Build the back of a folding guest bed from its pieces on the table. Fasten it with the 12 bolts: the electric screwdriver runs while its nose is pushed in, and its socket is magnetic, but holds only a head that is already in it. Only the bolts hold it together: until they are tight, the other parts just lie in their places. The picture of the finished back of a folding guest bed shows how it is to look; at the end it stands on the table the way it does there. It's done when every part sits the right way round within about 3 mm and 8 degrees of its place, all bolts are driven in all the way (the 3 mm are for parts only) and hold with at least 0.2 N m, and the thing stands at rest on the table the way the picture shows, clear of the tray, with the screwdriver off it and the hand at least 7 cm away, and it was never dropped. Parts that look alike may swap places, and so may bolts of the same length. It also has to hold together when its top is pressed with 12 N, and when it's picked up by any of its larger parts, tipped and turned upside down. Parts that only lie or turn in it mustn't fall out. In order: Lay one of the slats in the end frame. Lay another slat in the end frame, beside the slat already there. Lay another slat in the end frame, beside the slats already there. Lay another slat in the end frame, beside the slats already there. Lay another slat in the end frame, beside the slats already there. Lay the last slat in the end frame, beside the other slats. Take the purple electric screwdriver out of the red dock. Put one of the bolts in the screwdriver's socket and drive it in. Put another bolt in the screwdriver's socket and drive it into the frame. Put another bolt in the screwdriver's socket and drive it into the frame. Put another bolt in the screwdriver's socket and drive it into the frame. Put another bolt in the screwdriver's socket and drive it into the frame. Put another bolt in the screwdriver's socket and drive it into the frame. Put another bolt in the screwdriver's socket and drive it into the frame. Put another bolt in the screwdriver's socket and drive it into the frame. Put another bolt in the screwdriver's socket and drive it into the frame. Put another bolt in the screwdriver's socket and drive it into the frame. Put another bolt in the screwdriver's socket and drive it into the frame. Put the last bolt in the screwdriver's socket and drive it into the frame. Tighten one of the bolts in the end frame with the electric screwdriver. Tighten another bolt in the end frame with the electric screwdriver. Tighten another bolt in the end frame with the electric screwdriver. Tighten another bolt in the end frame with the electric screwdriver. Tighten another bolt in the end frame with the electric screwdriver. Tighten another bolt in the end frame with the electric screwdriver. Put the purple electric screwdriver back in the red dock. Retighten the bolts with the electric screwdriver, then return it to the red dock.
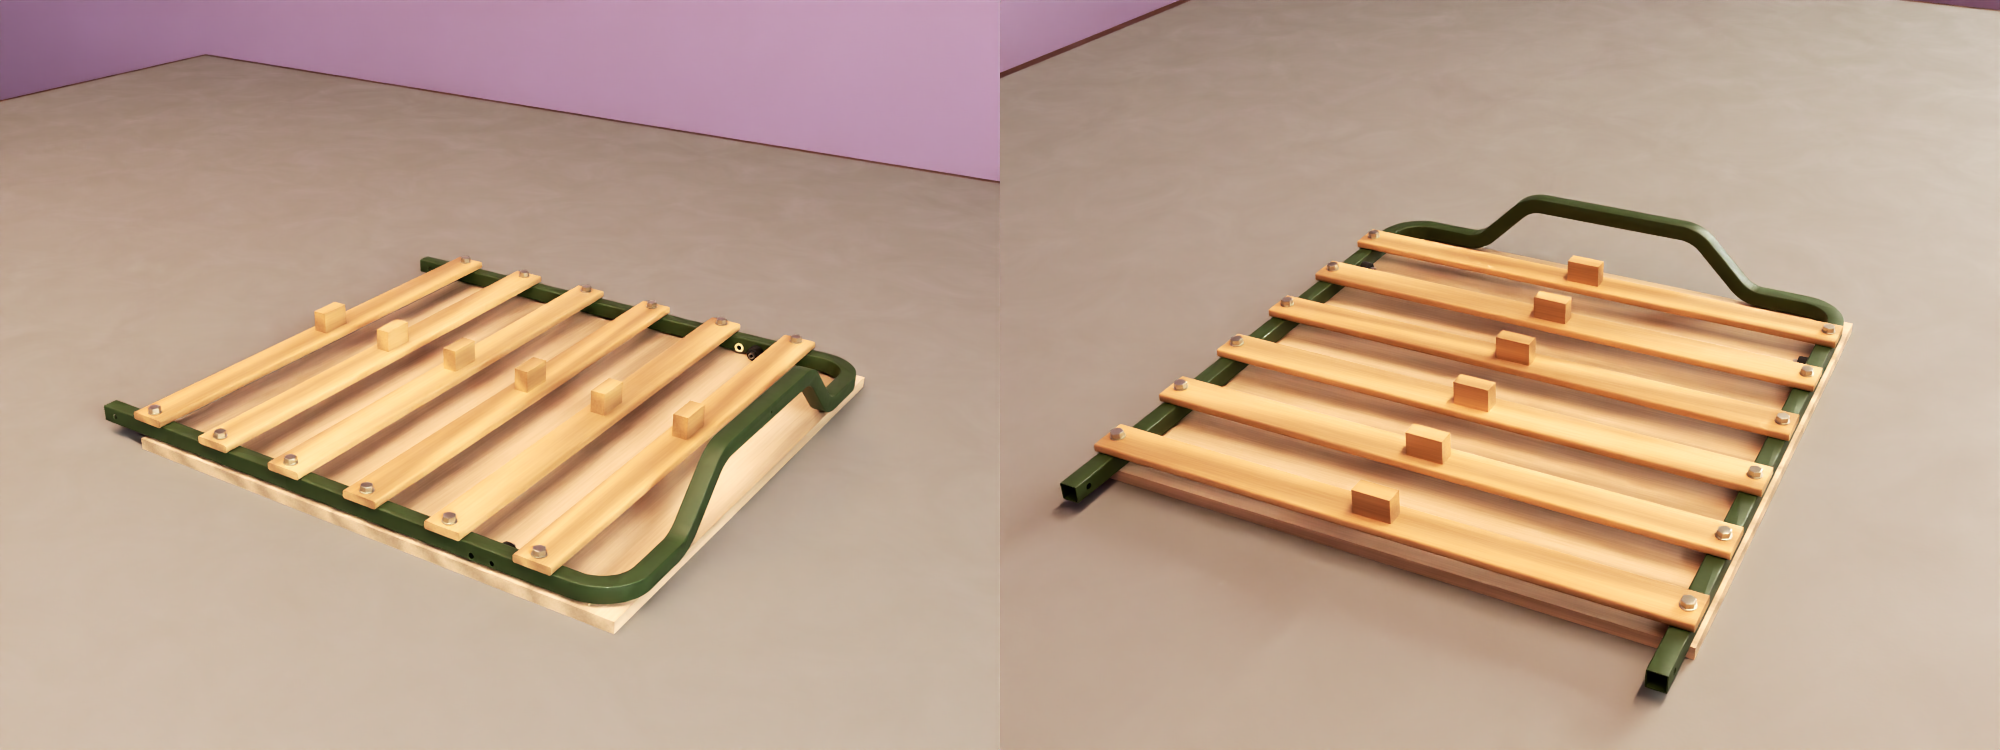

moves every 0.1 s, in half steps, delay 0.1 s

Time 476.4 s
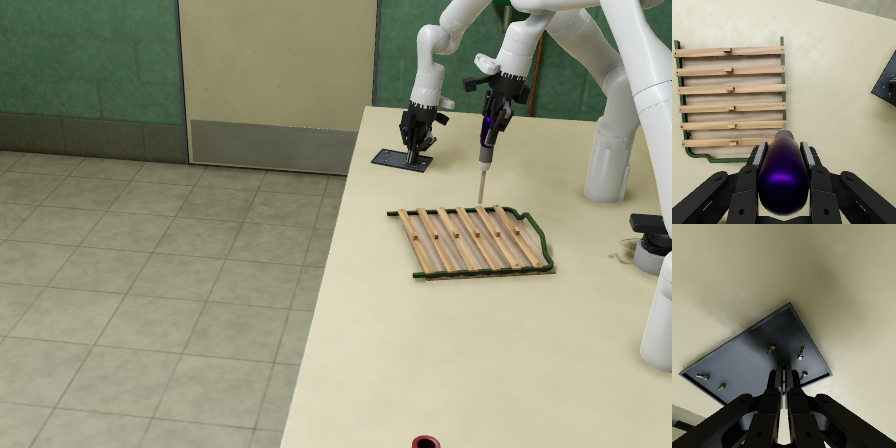C528 R549708739485598489560500420002e589569705 L584660671478598499488499599036e624560602

L496498498
L498500496
L501500494
L506500497
L506500501
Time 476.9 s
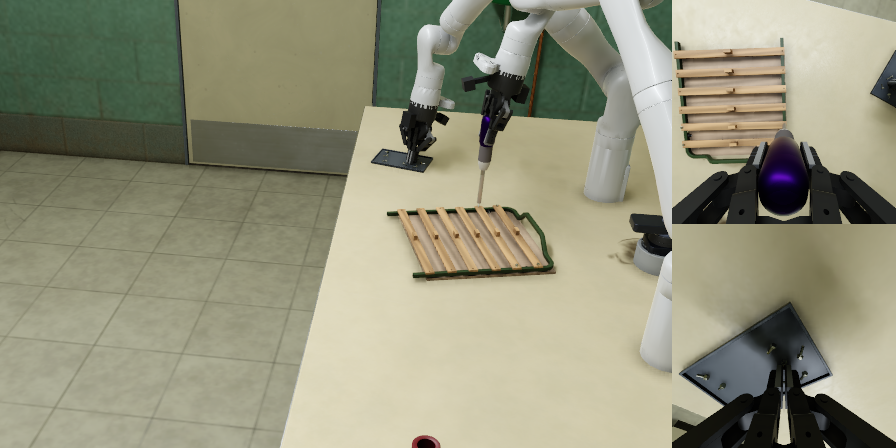C528 R549708739485598489560500420002e589569705 L583660671478598499488499599036e624559602

L502500504
L498502502
L496502500
hold
hold
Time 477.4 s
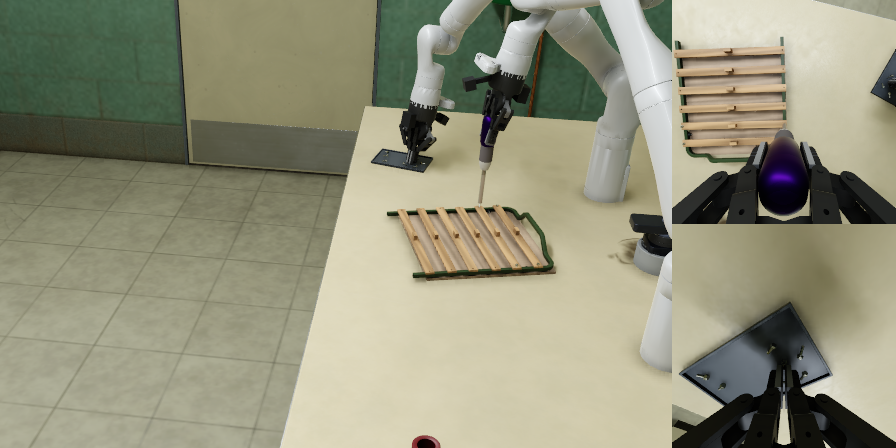C528 R549708739485598489560500420002e589569705 L584660671479598499488499599036e624560602

hold
hold
hold
hold
hold
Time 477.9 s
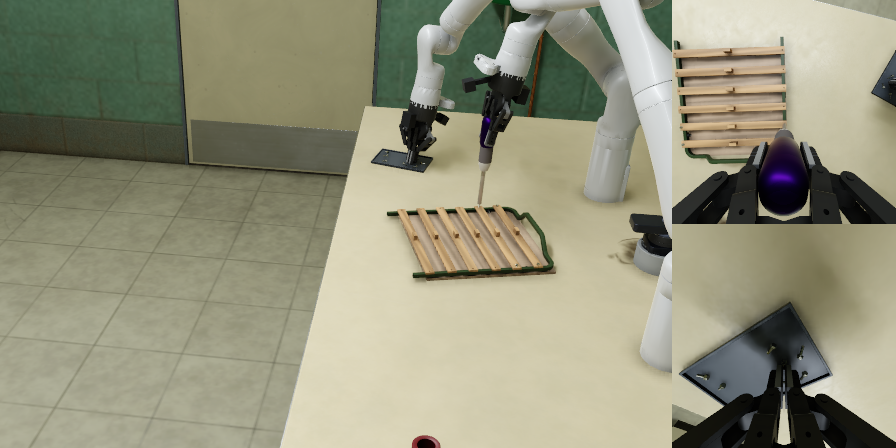C528 R549708739485598489560500420002e589569705 L583660671478598499488499599036e624560602

hold
hold
hold
hold
hold
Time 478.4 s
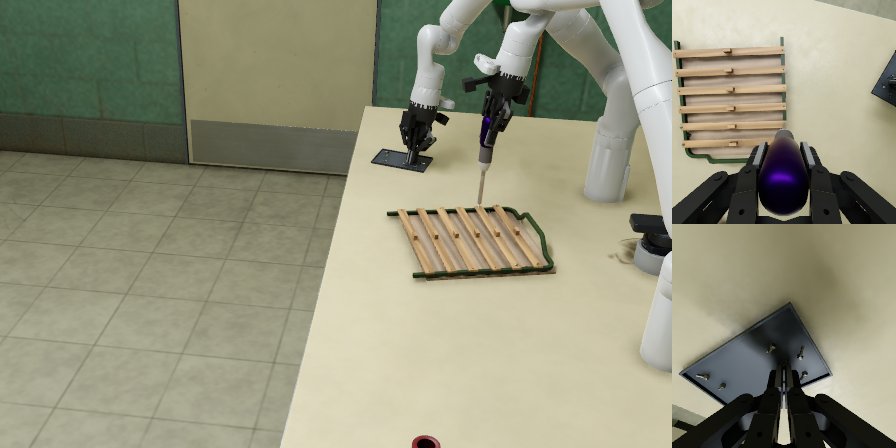C528 R549708739485598489560500420002e589569705 L583660671478598499488499599036e624560602

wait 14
R502504500
R502492500 L500500500
R502476498 L500502500
R500458496500496502500 L502504500
R500450496500490502500 L502504500
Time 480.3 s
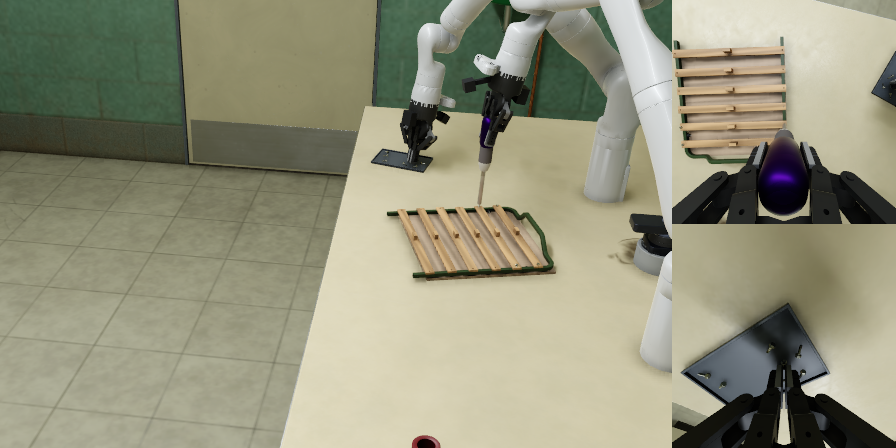C528 R550706739485598489559500420002e590568704 L583661671478598499488499599036e624560602

R503460492500480504500
R505472487501472506500
R509488487499466506500 L500500500
R507492487499464508500
R506496485499464508500
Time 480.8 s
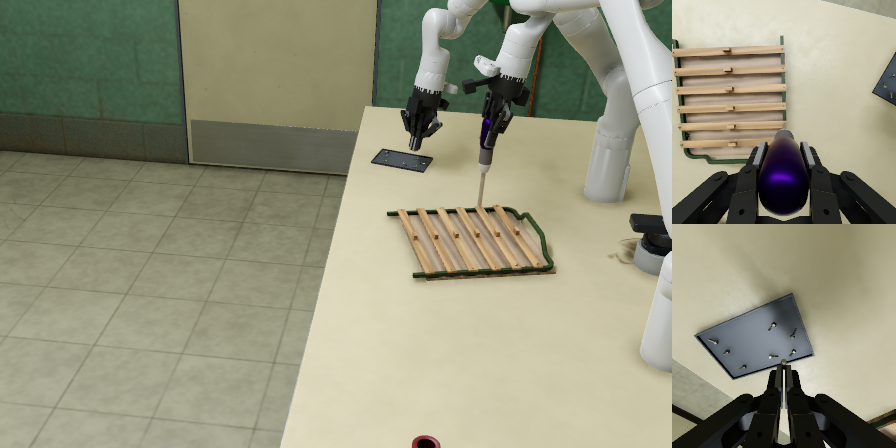C528 R550697736483598486575503433002e597561705 L583661671478598499488499599036e624560602

R506494485499464508500
R509494487499464506500
R506494485499464508500
R506496485499464508500
R509496487499466508500
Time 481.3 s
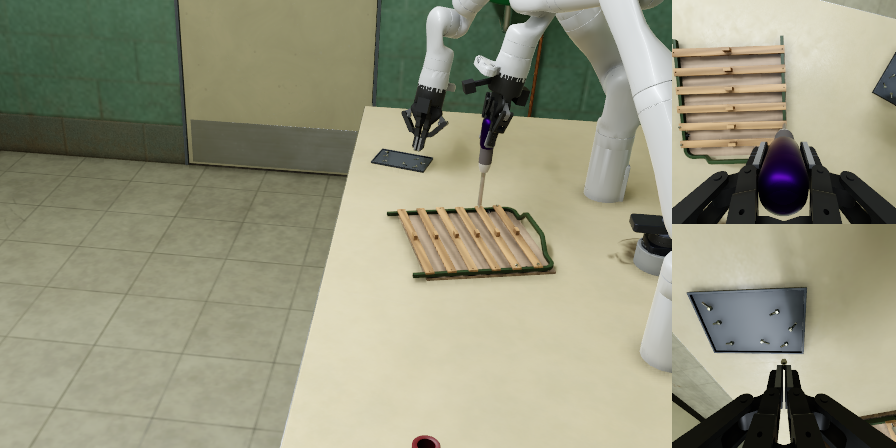C528 R552696733482596480592509462002e601558711 L583661671478598499488499599036e624560602

R509494487499466508500
R506496485499464508500
R506496485499464506500
R509496487499464506500
R509496487499464508500e503498512
